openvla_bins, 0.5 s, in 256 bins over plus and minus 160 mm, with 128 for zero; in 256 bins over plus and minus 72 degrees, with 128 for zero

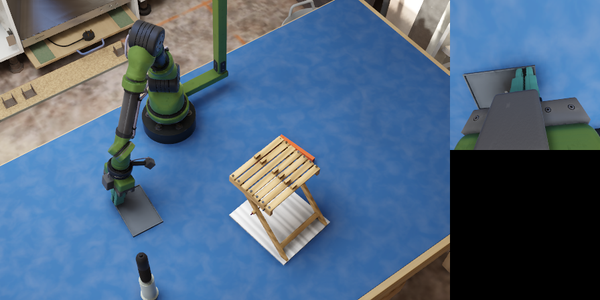R -311 140 1850, -17 66 73, -56 -67 48, 7. Camera 1605, 0 -59 -81

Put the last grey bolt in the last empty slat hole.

128 129 129 128 128 128 23
